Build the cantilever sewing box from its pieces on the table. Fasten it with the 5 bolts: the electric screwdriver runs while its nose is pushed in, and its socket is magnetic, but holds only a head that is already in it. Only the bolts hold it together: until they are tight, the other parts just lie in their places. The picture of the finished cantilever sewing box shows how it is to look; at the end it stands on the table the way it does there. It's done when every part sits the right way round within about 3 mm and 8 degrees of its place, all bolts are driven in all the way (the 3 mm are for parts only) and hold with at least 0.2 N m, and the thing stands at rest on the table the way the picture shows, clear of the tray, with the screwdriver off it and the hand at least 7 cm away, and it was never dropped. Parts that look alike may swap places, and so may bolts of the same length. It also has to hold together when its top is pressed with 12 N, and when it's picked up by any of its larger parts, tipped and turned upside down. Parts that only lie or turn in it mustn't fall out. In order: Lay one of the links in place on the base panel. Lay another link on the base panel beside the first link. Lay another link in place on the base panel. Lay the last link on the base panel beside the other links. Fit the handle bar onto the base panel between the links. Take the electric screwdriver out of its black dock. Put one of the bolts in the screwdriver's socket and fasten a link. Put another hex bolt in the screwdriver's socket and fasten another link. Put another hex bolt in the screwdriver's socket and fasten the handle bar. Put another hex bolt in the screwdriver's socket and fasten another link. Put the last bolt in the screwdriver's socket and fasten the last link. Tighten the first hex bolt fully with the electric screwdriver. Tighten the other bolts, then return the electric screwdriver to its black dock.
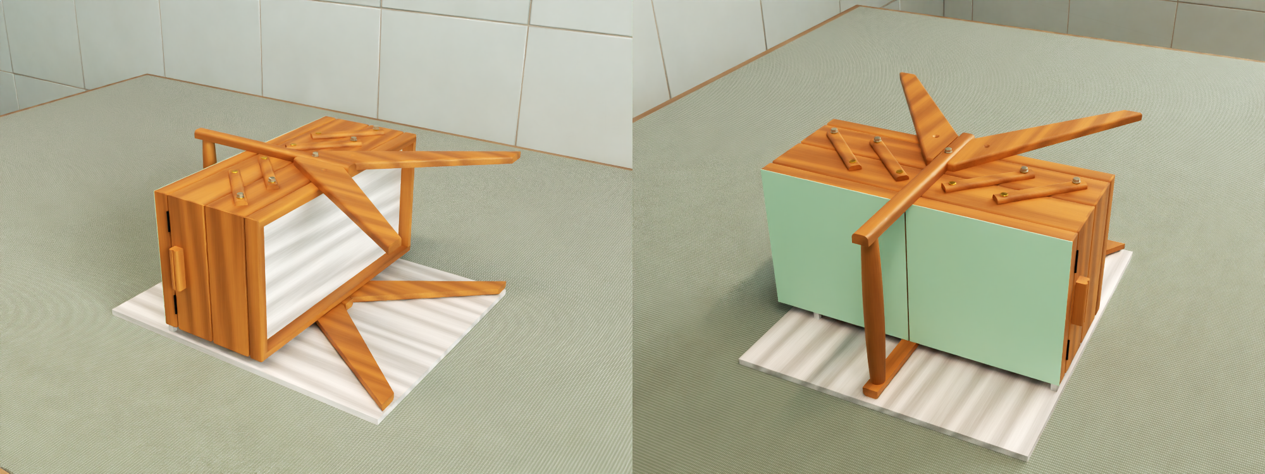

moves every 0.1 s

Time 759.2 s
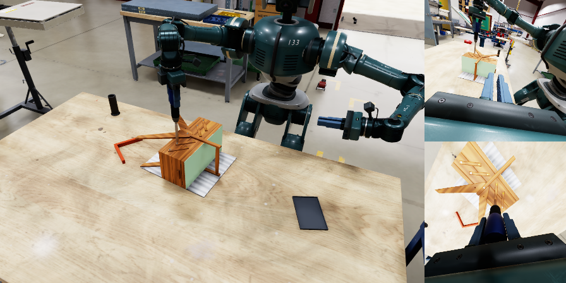C537 R468630475501600500549500413034e461591547 L591638460410513543543500590009e688623494

R509490514
R514495523e490495519
R516497528
R517497527501500500500
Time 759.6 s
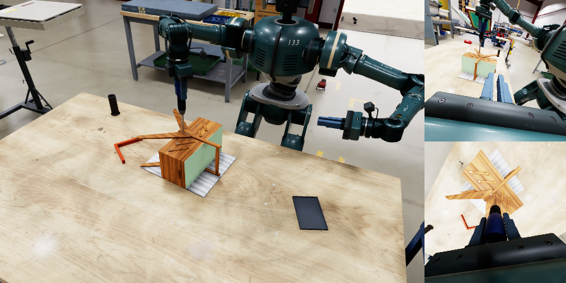C537 R474628485500600500549500413034e458589555 L591638460410513543543500590009e688623494

R513502519
R507507509
R502508503
R501505501
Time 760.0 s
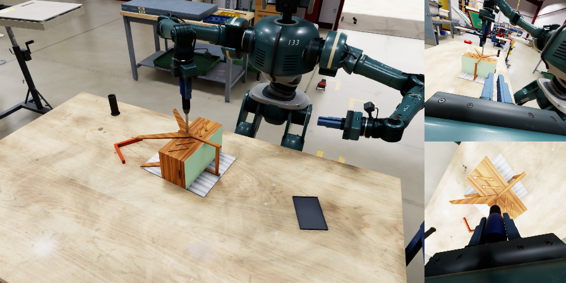C537 R476630488500600501549501413034e456590558 L591638460410513543543500590009e688623494

R500502500500506500500
R500500500500514500500
R500500500500518500500
R501500501500519500500
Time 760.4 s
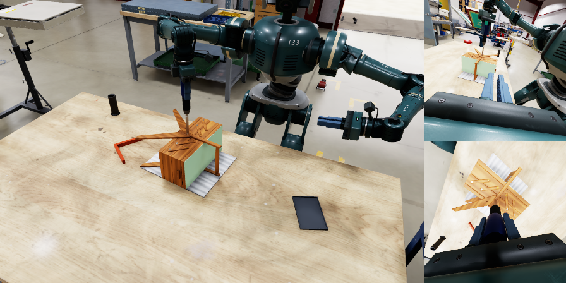C537 R476631488500600501530501405034e455591558 L591638460410513543543500590009e688623494

R501500502500519500500
R500500503500519500500
R499500502500518499500
R499500500501518499500e501496501
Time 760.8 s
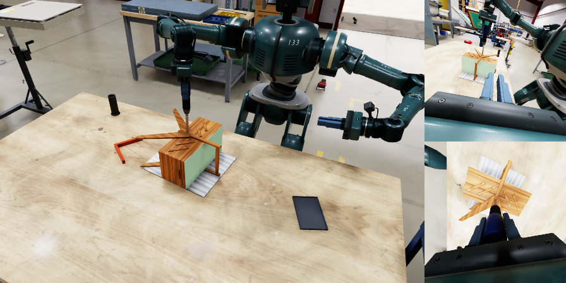C537 R476631489501600499502499400034e455590560 L591638460410513543543500590009e688623494

R499501499501519500500
R500501498501519501500
R501501499501518500500
R501501500500518500500
